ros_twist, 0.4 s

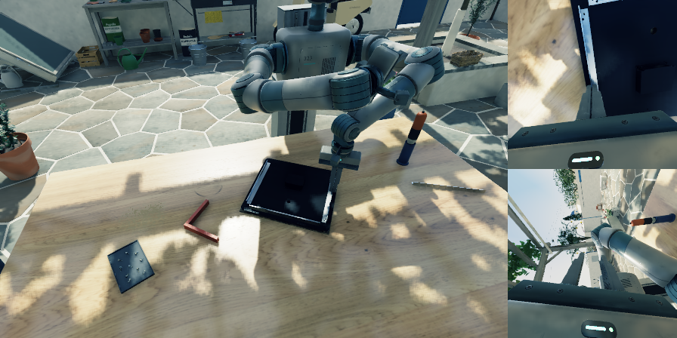R 619 -34 486, -56 83 -7, -18 -20 -96, 39. L 586 -114 31, -1 1 -100, -56 -83 0, 1. Base. Camera 1225 -558 743, -75 17 -64, 24 97 -3

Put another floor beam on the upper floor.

right_twist: {linear: {x: 0.001, y: 0.000, z: 0.000}, angular: {x: 0.00, y: 0.00, z: 0.00}}
right_gripper: {position: 0.039}
left_twist: {linear: {x: 0.000, y: 0.000, z: 0.000}, angular: {x: 0.00, y: 0.00, z: 0.00}}
left_gripper: {position: 0.013}
cmd_vel: {linear: {x: 0.000, y: 0.000}, angular: {z: 0.000}}
